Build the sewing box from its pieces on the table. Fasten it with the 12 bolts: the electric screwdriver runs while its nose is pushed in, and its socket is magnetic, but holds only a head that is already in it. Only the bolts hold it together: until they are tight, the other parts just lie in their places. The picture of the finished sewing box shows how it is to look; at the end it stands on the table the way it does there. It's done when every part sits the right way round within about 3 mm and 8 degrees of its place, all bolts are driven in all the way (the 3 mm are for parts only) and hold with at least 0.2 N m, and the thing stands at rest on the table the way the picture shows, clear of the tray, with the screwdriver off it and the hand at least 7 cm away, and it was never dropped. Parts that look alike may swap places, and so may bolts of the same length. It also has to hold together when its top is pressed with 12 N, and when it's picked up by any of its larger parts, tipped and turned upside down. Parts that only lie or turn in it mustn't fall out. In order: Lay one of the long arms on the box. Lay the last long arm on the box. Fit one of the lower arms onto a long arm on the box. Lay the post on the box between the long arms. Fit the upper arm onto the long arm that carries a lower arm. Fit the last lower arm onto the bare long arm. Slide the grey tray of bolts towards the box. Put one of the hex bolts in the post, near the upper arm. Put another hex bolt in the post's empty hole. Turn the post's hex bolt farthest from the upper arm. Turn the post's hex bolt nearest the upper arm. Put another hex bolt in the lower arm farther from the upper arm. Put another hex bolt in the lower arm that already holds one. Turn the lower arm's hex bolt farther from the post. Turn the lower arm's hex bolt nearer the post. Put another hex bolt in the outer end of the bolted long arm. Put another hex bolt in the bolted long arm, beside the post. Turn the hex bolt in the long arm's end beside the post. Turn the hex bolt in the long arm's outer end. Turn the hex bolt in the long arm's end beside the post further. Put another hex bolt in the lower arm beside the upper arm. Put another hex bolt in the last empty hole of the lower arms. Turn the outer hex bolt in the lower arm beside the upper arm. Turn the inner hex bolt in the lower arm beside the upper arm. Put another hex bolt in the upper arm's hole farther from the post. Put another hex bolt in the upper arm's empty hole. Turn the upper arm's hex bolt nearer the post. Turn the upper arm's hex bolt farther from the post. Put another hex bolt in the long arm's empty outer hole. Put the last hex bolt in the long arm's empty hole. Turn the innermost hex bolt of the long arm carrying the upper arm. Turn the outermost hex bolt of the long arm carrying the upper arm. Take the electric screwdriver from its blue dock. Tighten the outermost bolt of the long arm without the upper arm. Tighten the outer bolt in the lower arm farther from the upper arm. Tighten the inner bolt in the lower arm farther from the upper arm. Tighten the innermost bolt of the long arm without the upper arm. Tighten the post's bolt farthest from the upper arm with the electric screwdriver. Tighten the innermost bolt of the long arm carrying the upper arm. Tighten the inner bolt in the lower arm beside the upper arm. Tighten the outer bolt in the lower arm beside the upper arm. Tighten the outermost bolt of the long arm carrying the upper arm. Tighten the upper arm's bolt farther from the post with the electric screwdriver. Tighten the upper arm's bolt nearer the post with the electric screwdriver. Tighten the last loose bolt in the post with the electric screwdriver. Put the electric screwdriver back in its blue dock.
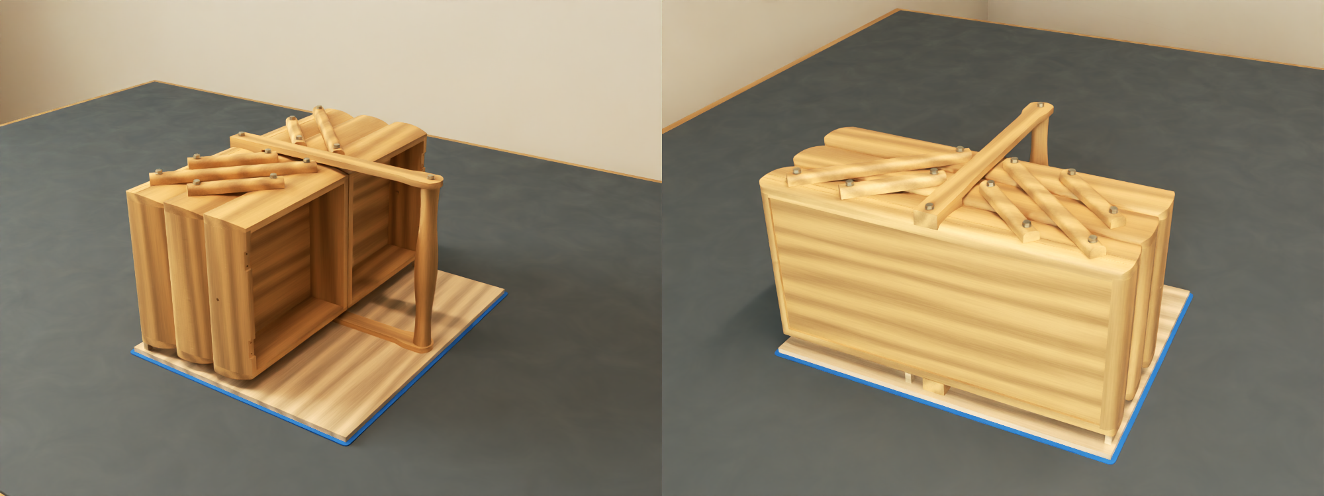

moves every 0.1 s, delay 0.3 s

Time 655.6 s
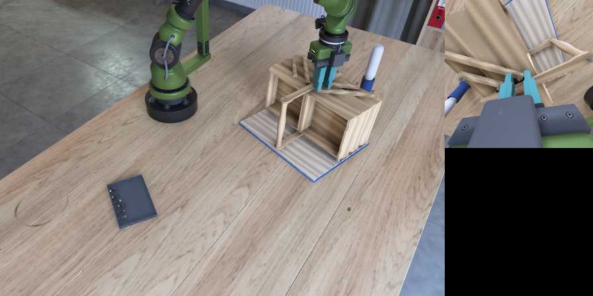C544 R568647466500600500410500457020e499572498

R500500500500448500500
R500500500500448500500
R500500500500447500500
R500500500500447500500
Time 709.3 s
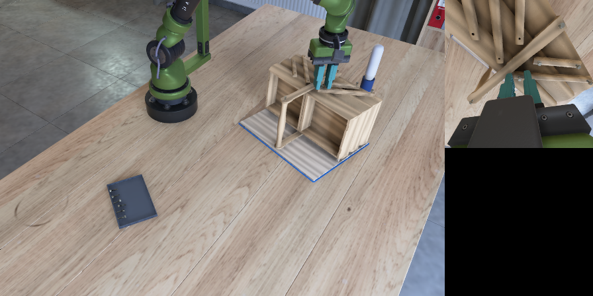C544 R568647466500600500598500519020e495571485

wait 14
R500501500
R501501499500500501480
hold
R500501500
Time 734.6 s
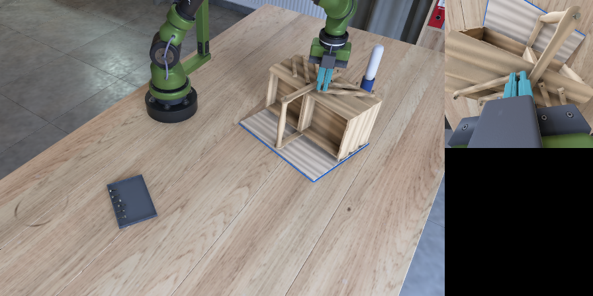C544 R568648465500600502404500529006e500573498

R497502497
R498502498
R499502498
R500502499
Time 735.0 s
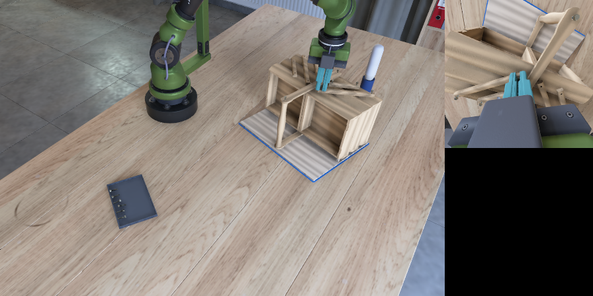C544 R568648465501600502404500529006e500572498

R501502499
R501502500
R501502500
hold
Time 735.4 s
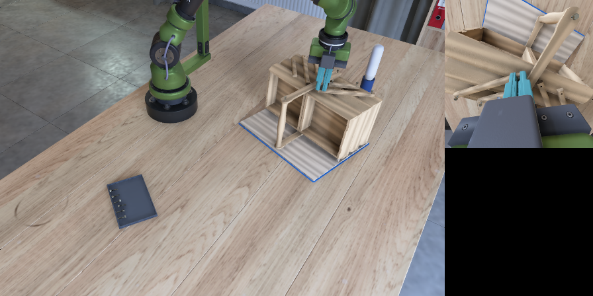C544 R568648465500600501404499529006e500573498

hold
R500501501
hold
R500502501
R499502502
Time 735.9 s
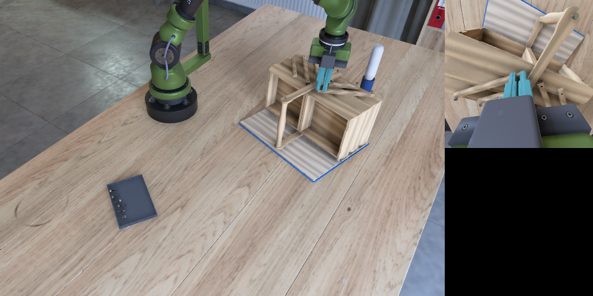C544 R568648465499600501404499529006e500573498

R499502503
R499502504
R499502505
R499502506
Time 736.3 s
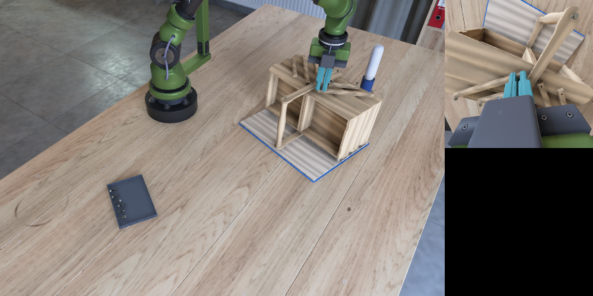C544 R568648465500600500404500529006e500572499

R500500500500500500500
hold
hold
hold
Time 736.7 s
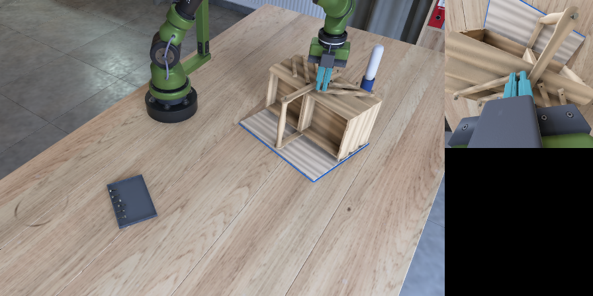C544 R568648465500600499404501529006e500572499

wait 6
R501499500501500500500
hold
R501498500
hold
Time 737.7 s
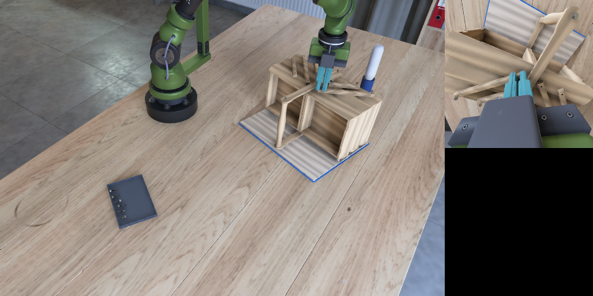C544 R568648465500600499404500529006e500572499

R501497501
hold
R500500500500500500515
R500501499500500500514
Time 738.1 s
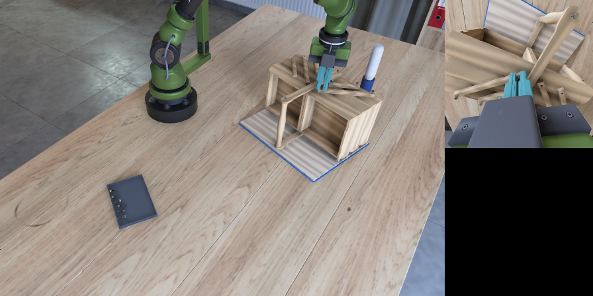C544 R568647465500600500404500529006e500572499

hold
R500500500
hold
hold
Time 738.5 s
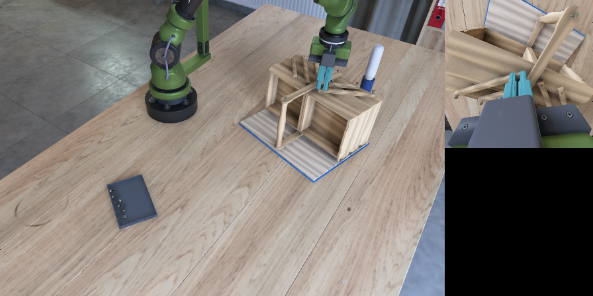C544 R568647465500600500404500529006e500572499

R500500500500497500500
R500500500500478500500
R500500500500457501500
R500500500500446501500
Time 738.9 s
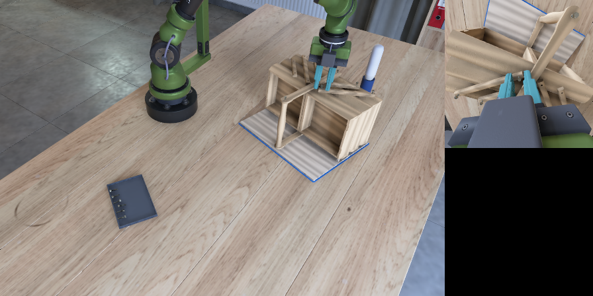C544 R568647465500600500404500529020e500572499

R500500500500445500500
R500500500500445500500
R500500500500444500500
R500499500500444500500
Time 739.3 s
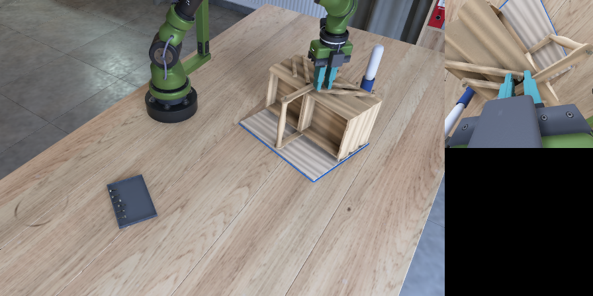C544 R568647465500600500405500467020e499572496

R500500500500445500500
R500500501500445501500
R499500500499445501500
R500500500500445500500
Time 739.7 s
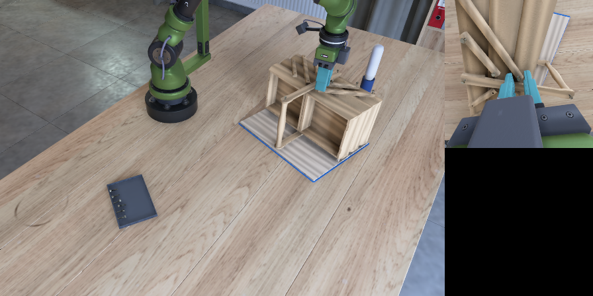C544 R568647465500600500459500409020e498571493

R500500500500444500500
R500500500500444500500
R500500499500445500500
R500500499500445500500
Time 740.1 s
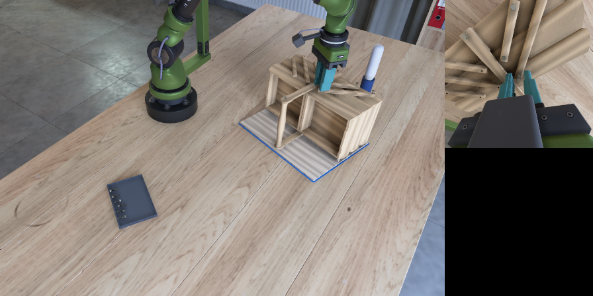C544 R568647465500600500538500408020e496571490

R500500500500445500500
R500500501500444500500
R500500500500448500500
R500500500499467500500
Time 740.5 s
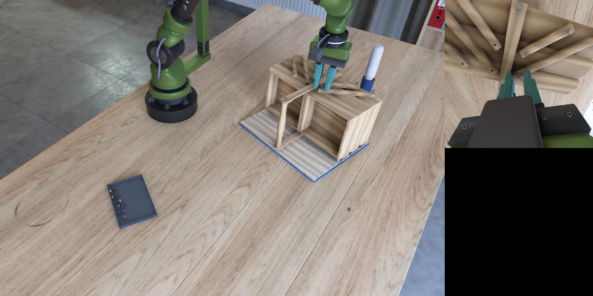C544 R568647465500600500594500465020e495571486

hold
hold
hold
hold
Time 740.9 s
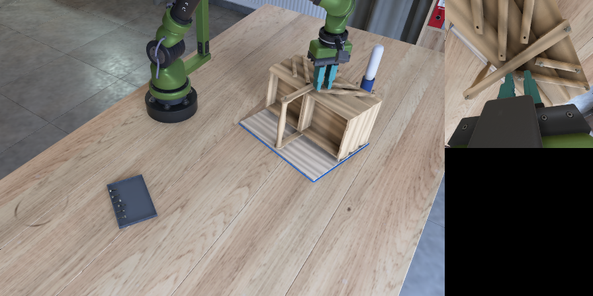C544 R568647465500600500597500524020e494571484

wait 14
R500500501500500500480
hold
hold
hold
hold
hold
R500500500500502500500
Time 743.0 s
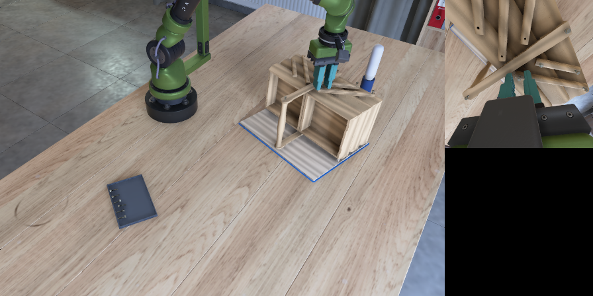C544 R568647466500600499597500524015e494571484

R500501500500519500500
R500501500501539500500
R500501500501549500500
R499501499500551500500
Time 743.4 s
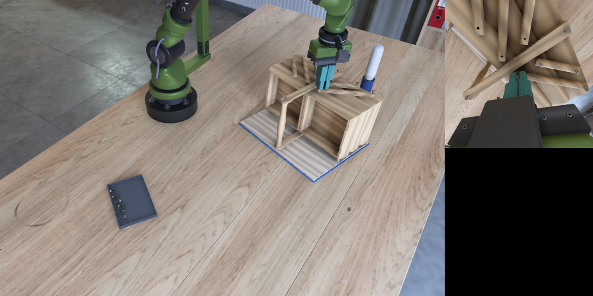C544 R568647466500600499597500523006e494571484

R500501500500552500500e504500510
R500501500500552500500
R500501500500552500500
R500501500500552500500
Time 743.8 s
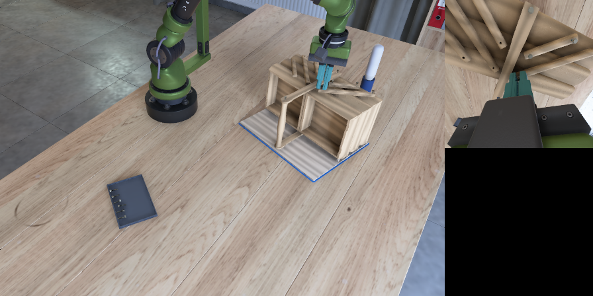C544 R568647466500600500591500459006e495571486

R499501499500552500500
R500501500500551500500
R500501500501551500500
R500501501501552500500
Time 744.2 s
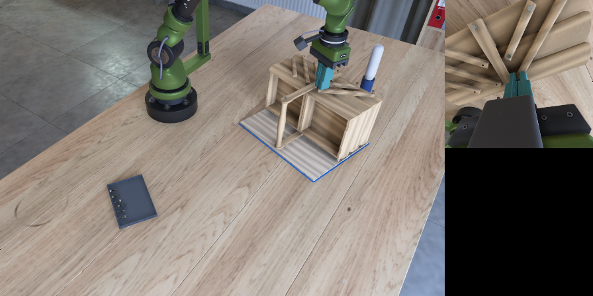C544 R568647466500600500537500407006e496571490

R500501501500552500500
R500502501500552500500
R500501500501552500500
R500501500501551500500
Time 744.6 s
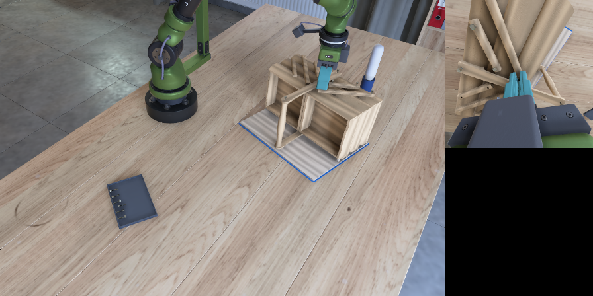C544 R568647465500600500463500407006e497571492

R500502501500551500500
R499502501500552500500
R499502501500552500500
R499502501501552500500
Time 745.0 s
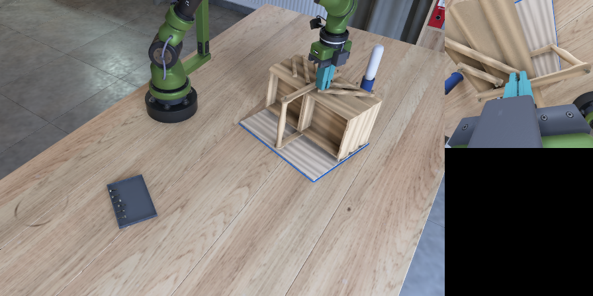C544 R568647466500600501409500458006e499572495

R500502501501552500500e506503511
R500502501501551500500
R500502501500551500500
R500502501500552500500
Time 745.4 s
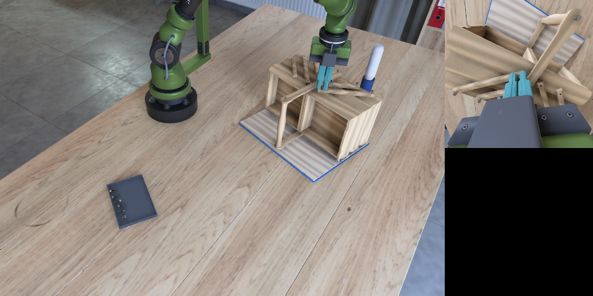C544 R568647466500600500406500533006e499572498

R500502501500552500500
R500502501501551500500
R500502501500551500500
R501502500500549500514
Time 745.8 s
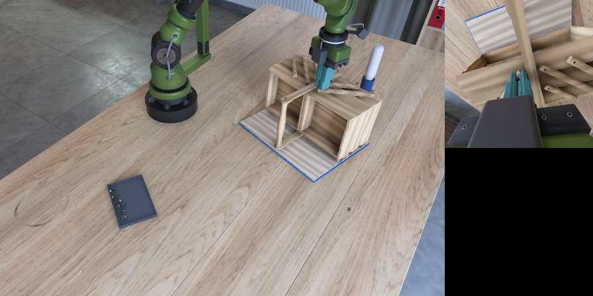C544 R568647466500600500455500589006e501573503

R501502500500533500500
hold
R500502500500502500500
hold
